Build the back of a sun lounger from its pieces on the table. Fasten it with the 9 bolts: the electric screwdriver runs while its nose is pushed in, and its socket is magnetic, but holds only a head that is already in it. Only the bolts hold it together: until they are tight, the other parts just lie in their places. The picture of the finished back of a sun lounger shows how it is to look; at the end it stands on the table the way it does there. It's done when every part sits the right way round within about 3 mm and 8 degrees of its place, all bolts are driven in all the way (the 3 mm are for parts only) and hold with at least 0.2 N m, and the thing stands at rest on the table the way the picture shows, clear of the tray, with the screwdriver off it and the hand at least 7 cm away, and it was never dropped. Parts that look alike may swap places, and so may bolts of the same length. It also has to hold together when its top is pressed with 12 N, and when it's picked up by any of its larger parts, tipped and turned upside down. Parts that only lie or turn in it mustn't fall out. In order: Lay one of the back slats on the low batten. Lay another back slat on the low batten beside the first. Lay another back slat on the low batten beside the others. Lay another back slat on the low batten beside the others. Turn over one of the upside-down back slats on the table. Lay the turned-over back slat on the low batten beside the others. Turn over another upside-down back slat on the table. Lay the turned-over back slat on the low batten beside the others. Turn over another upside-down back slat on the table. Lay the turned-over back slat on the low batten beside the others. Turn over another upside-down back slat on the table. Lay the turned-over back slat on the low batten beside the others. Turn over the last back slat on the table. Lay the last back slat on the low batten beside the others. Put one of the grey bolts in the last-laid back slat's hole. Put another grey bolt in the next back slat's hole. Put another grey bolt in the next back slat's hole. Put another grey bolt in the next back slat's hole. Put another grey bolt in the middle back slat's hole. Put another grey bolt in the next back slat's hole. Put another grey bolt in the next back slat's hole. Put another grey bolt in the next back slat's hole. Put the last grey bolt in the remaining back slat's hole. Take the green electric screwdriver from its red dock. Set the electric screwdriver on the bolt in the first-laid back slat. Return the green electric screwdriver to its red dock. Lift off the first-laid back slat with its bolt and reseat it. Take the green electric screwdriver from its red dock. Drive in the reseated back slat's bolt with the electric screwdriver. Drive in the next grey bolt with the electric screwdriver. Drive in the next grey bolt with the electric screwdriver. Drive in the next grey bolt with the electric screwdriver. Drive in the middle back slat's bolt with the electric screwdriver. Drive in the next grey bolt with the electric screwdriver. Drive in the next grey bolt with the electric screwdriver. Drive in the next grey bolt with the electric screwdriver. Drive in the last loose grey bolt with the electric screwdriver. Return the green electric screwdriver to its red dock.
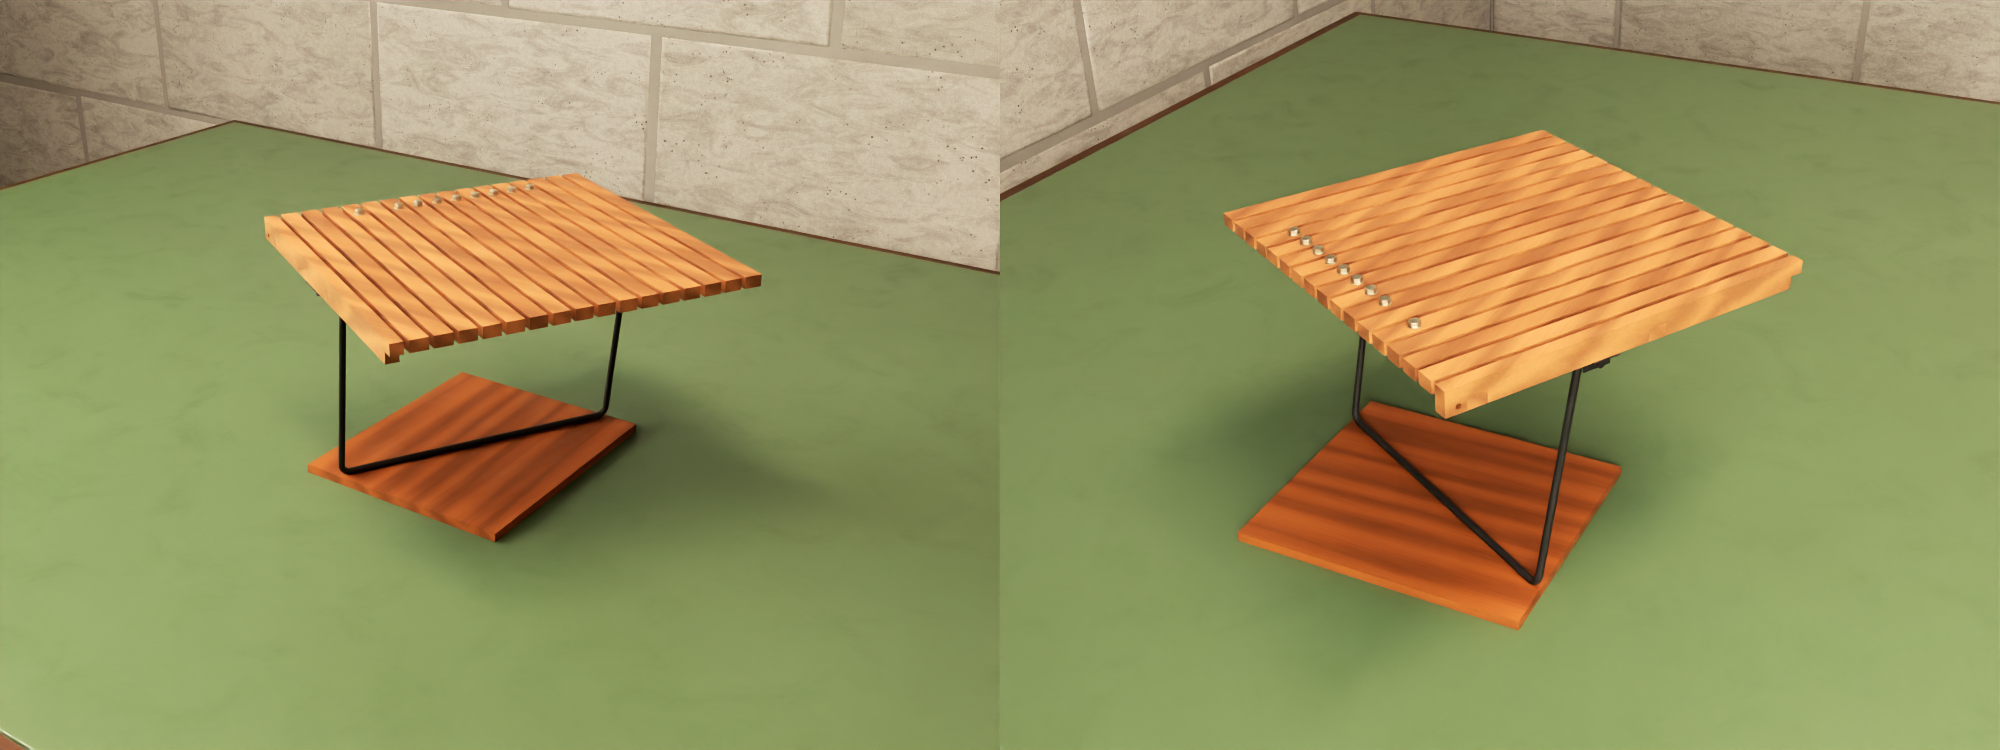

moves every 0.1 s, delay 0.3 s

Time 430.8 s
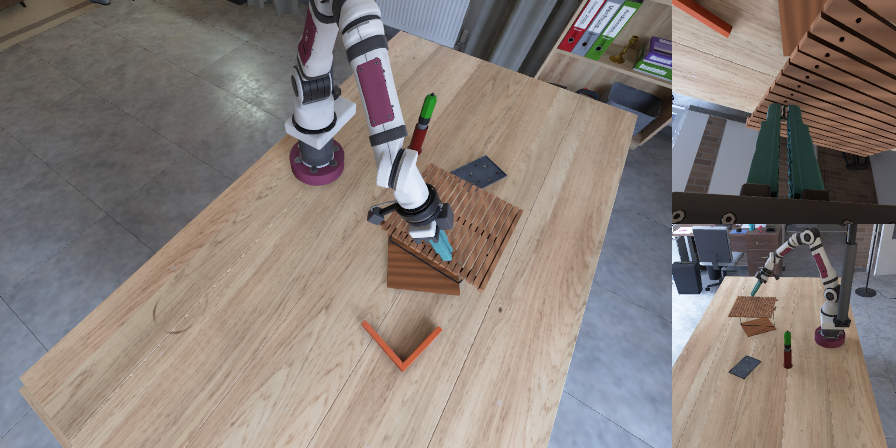C560 R556635311553583484527502596006

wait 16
R500501500
R500503499
R500503499
R500502500
hold
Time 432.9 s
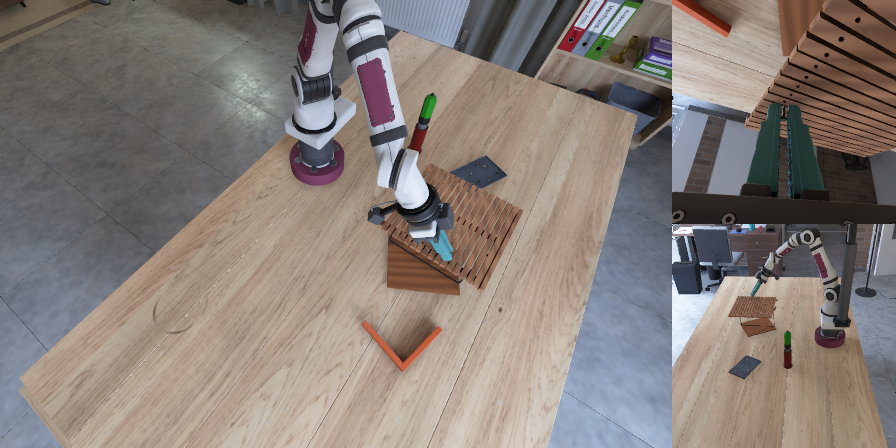C560 R556635311553583484527502596006

R500501500
R500502500
R500502500
hold
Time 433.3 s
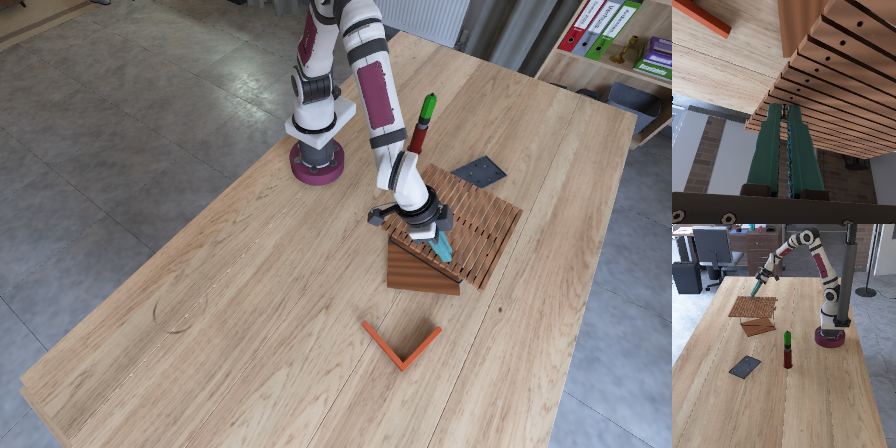C560 R556636311553583484527502596006

R500501500
R500501500
R500502500
hold
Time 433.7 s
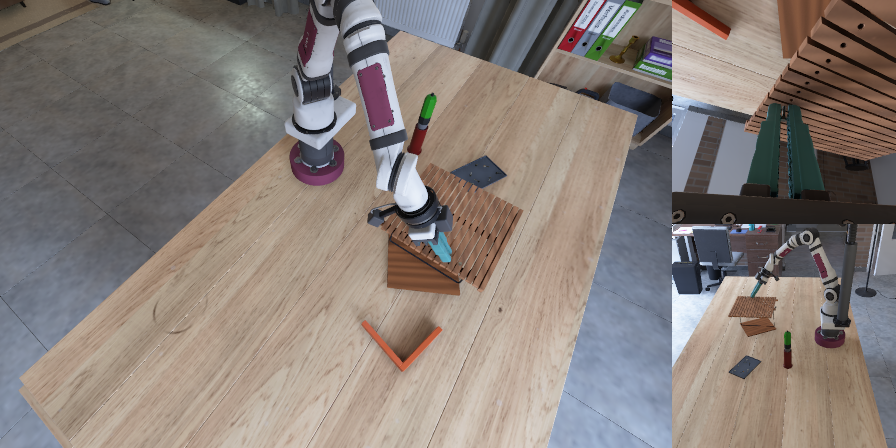C560 R556637311553583484527502596006

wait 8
R500500500500500500514
R500500500500500500507
hold
hold
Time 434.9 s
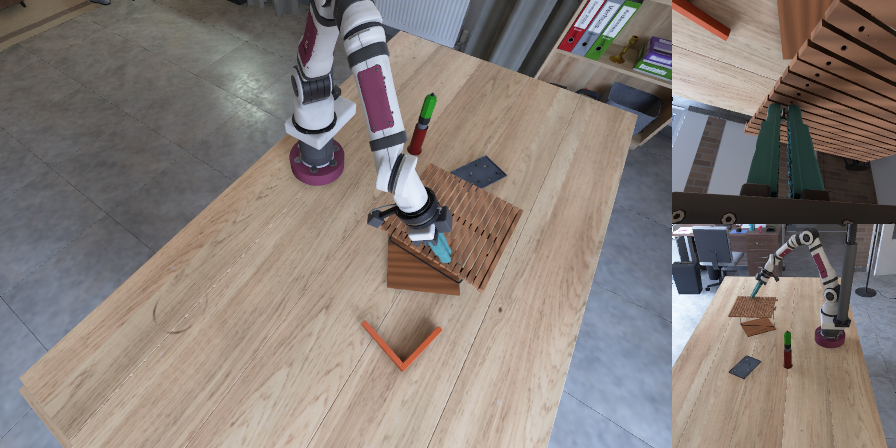C560 R556638311553583484527502596006

hold
hold
hold
hold
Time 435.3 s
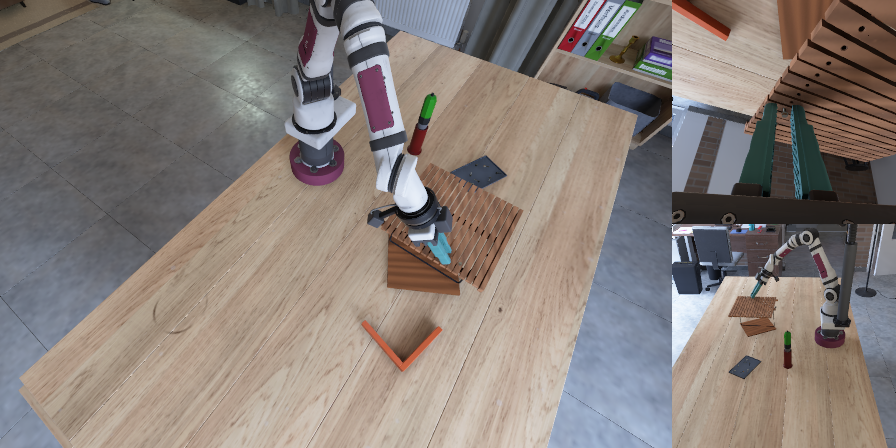C560 R556638311553583484527502596013

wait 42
R500498501
R501489504501501499500
R505480508504503497500
R520480516508507492500
R535483524513511488500
R541484529516513487500
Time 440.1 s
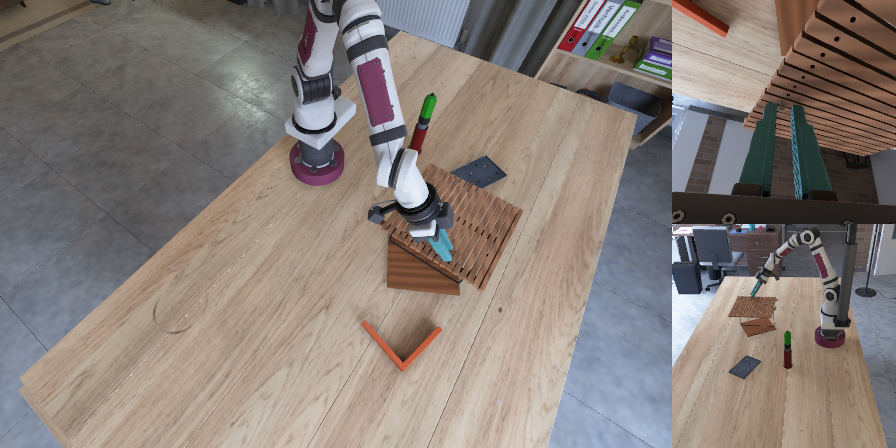C560 R557634312554583484528500596013

R541483531518513486500
R540481532519513485500
R540480533521513486500
R538481536523513487500
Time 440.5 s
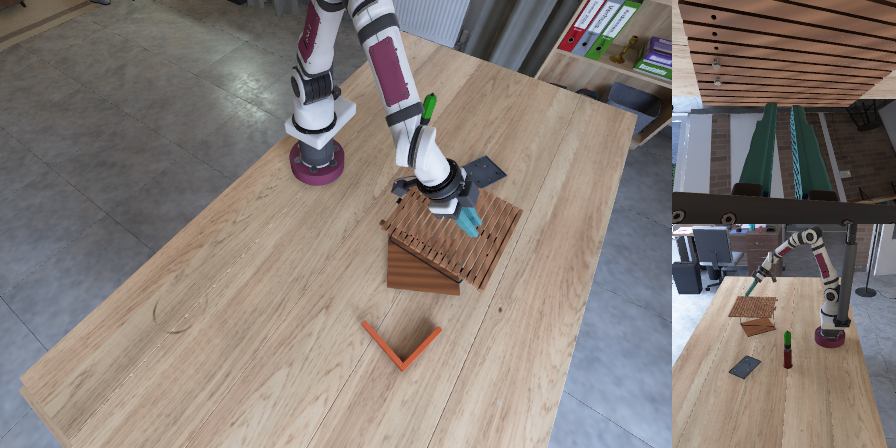C560 R571627323564576490542476588013

R536482539525513487500
R536484541528513488500
R537486541530514489500
R536492540532514490500
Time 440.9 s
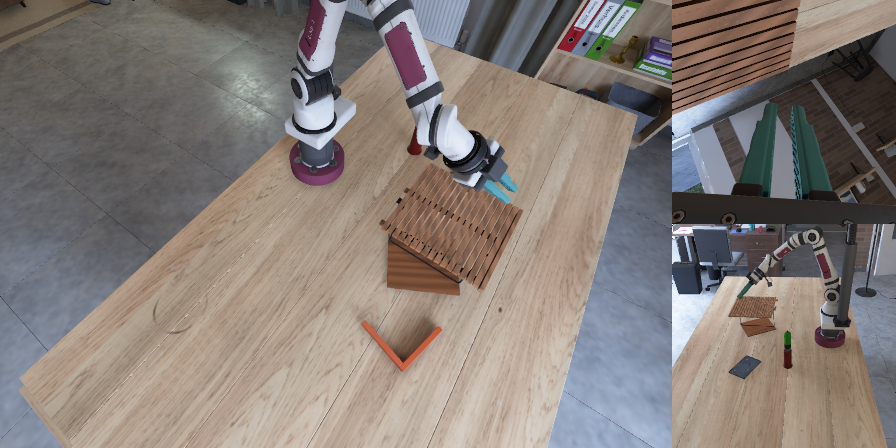C560 R588619338577564497550442564013

R534499538534513492500
R531507536535513495500
R529514534536513498500
R528523534535513500500
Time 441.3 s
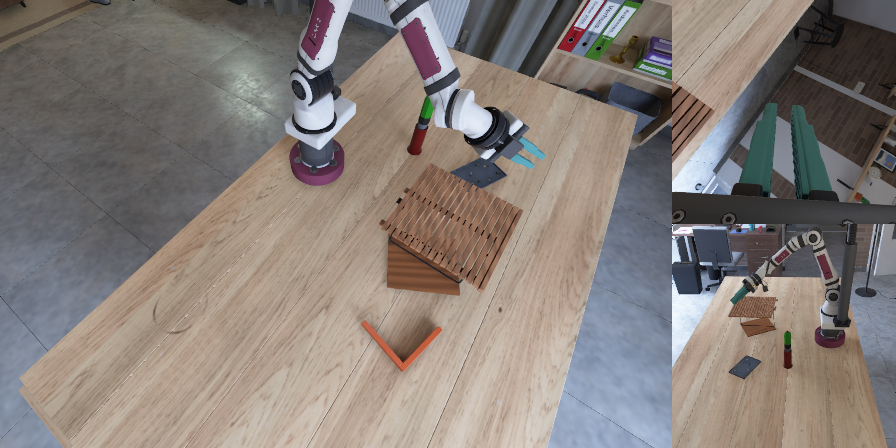C560 R604614355586551506549415520013

R526530534534514502500
R523536531533514504500
R519541529531513506500
R514544528528513507500
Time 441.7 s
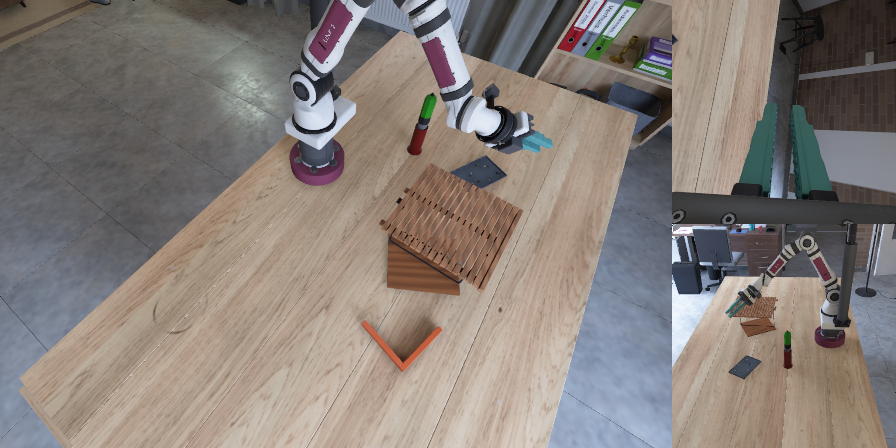C560 R617622370588545513546419465013

R510546527526513508500
R507548526525513509500
R504548526524514510500
R500548526522514510500
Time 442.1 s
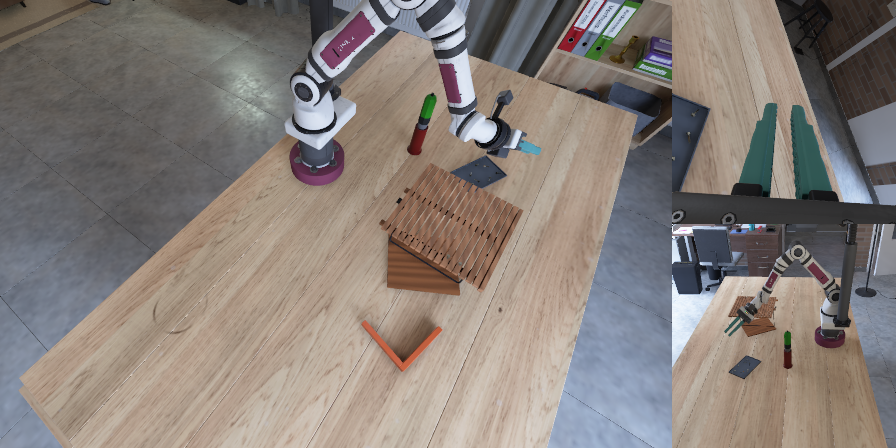C560 R624640383587547515541448425013

R496547524520514510500
R495544520516512509500
R496537515512509507500
R497524508507505504500
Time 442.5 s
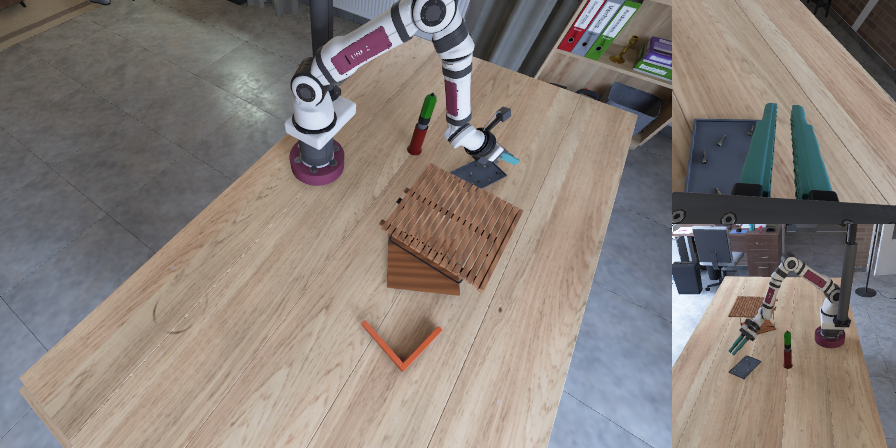C560 R626661395583553515528483405013

R498511502
hold
hold
R500500500
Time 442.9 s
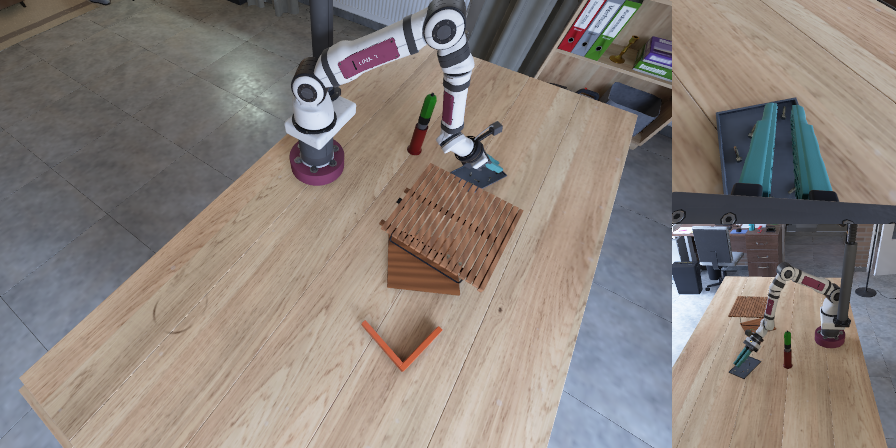C560 R624673400580558514517500402013

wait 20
R505504501500502500500
R510509501500504500500
R509509501500503500500
R505507500500502500500
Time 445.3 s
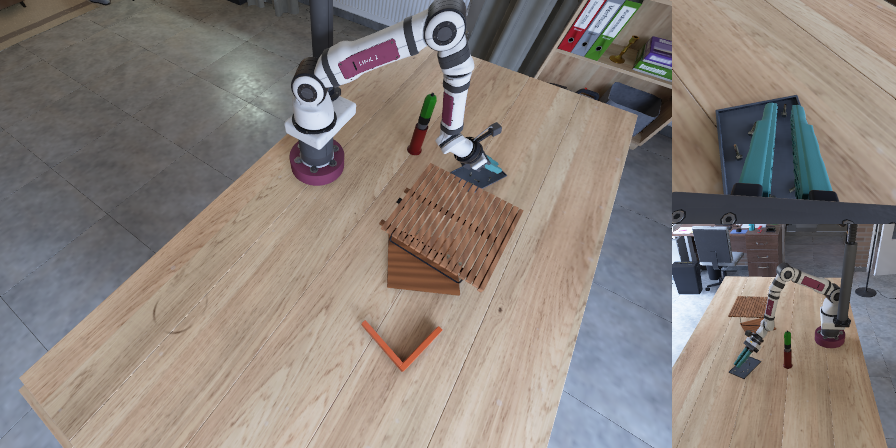C560 R624675400580558514517500401013

R503505500
R501504500
R500502500
R500502500
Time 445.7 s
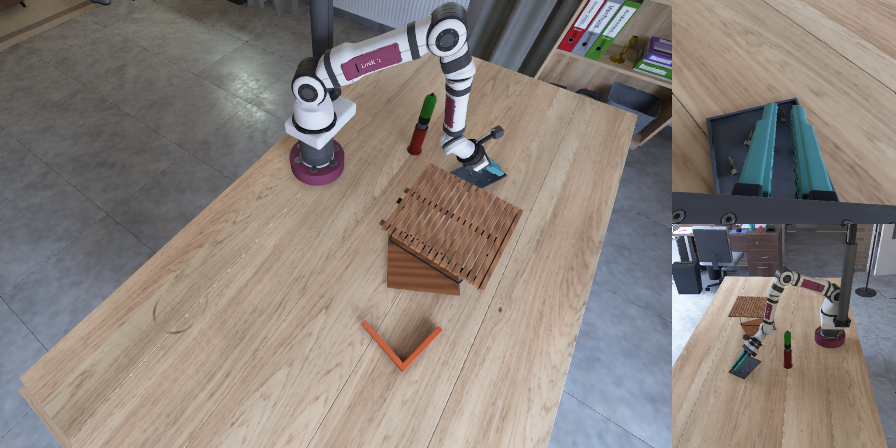C560 R628678400581558511513500401013

hold
hold
R500500500500501500487
hold
